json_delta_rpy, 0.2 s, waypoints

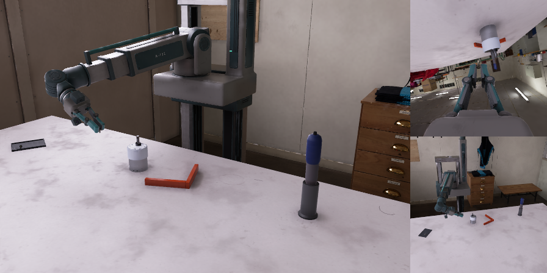R 603 35 130, 4 87 -49, -97 15 19, 8. Base. Camera 1387 972 515, -78 -53 -34, -56 83 0

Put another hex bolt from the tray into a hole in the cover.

{"arm": {"position": {"x": -7.2, "y": 49.8, "z": 1.4}, "rotation": {"roll": 7.9, "pitch": -4.1, "yaw": 7.5}, "grip": 0.00}}
